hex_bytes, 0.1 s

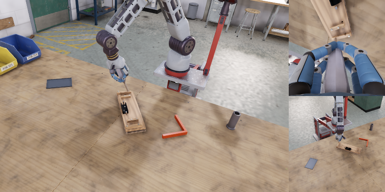R -68 616 985, 29 93 23, -96 27 11, 0, tips 20 -5 142, 18 5 146, -18 2 145, -18 -7 146. Base. Camera 764, 5 59 80, 100 -9 0

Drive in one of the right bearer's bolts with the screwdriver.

8138127E58517D67FBFFF800800800800800800800800800800800800800800800
